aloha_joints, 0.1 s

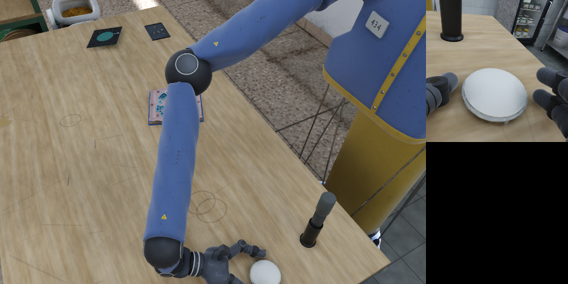R joints 74 0 -115 56 -67 69 75, 604 211 783, -83 44 -34, 42 90 14, 95, tips 0 -60 177, 15 58 178, -15 58 178. Torso joints 741. Base. Camera 889 438 1696, -32 -58 -75, -88 47 1
[1.296, -0.003, -2.005, 0.983, -1.166, 1.212, 1.313, 0.63, 0.000, -0.060, 0.177, 0.015, 0.058, 0.178, -0.015, 0.058, 0.178, 0.741, 0.000, 0.000, 0.000]

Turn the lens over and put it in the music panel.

[1.295, -0.006, -2.010, 0.978, -1.165, 1.216, 1.311, 0.63, 0.000, -0.060, 0.176, 0.015, 0.058, 0.178, -0.015, 0.058, 0.178, 0.741, 0.000, 0.000, 0.000]
